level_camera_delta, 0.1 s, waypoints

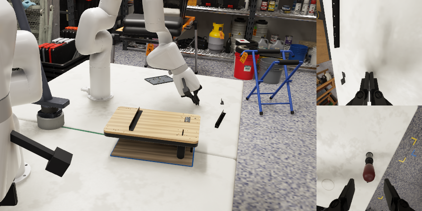R -211 336 367, 0 100 1, 8 1 -100, 62. L 202 580 1403, 52 85 -7, -85 52 11, 1. Camera 610, 2 40 91, 100 -5 0

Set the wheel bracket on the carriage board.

R500500500499501501500 L501491499500500500499
